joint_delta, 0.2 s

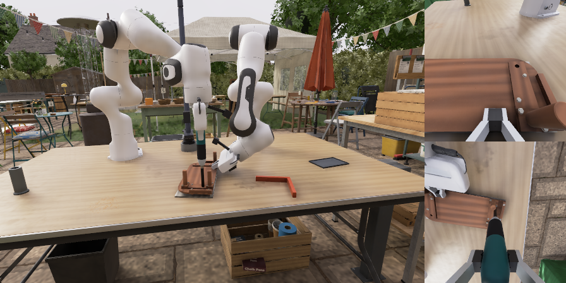R joints 28 23 10 105 -4 52 -47, 573 24 218, 0 2 -100, 100 -6 0, 31. L joints 11 28 10 142 88 54 13, 394 94 34, -21 -83 -52, -97 24 -1, 0. Camera 1301 -38 380, -96 13 -25, 14 99 -3

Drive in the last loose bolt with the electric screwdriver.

R499504500502501493498491 L502509500497503495496501
